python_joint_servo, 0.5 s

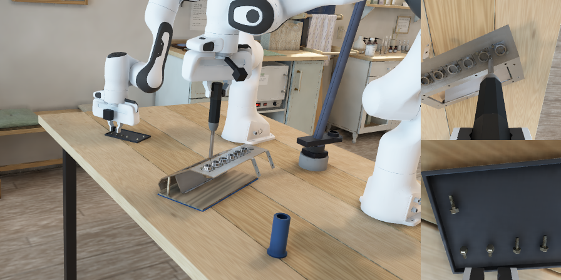R joints -47 29 22 136 -31 20 -24, 521 -530 32, 0 0 -100, -45 90 0, 11. L joints -63 25 101 124 -28 63 -38, 503 86 316, 0 -1 -100, 100 0 0, 28. Camera 1229 1119 595, -54 -78 -31, -83 55 8
right.servo_j([-0.814, 0.498, 0.382, 2.370, -0.544, 0.355, -0.425])
right.gripper.move(0.011)
left.servo_j([-1.100, 0.441, 1.763, 2.166, -0.483, 1.107, -0.658])
left.gripper.move(0.028)

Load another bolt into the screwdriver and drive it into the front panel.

right.servo_j([-0.816, 0.513, 0.371, 2.372, -0.562, 0.333, -0.439])
left.servo_j([-1.075, 0.434, 1.732, 2.171, -0.484, 1.089, -0.660])
left.gripper.move(0.000)
